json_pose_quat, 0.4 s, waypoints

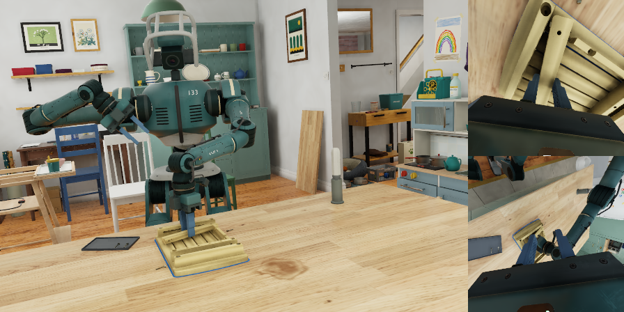R 379 -126 315, 0 67 -75, -14 74 66, 38. L 549 0 34, 0 0 -100, 87 49 0, 27. Base. Camera 1755 25 447, -98 11 -16, 12 99 -8
{"right": {"position": [0.379, -0.126, 0.315], "rotation": [0.027, -0.066, 0.932, 0.355], "gripper": 0.038}, "left": {"position": [0.549, 0.000, 0.034], "rotation": [0.001, 0.504, 0.864, -0.001], "gripper": 0.027}, "base": [0.000, 0.000, 0.000]}

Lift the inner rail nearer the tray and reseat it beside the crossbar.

{"left": {"position": [0.549, 0.000, 0.055], "gripper": 0.000}}
